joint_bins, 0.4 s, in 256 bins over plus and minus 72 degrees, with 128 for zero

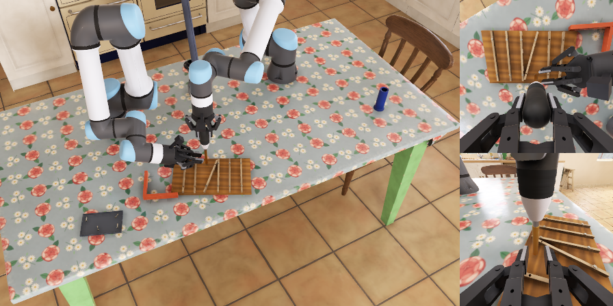R joints -20 14 147 139 26 66, 449 -191 827, 16 90 -41, 99 -17 1, 26. L joints 45 28 79 109 91 20, 455 -153 955, 4 -2 -100, -42 -91 0, 35. Camera 1603 -565 2151, -62 28 -73, 42 91 -1

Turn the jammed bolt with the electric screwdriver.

128 128 128 128 128 128 78 128 128 128 128 128 128 76
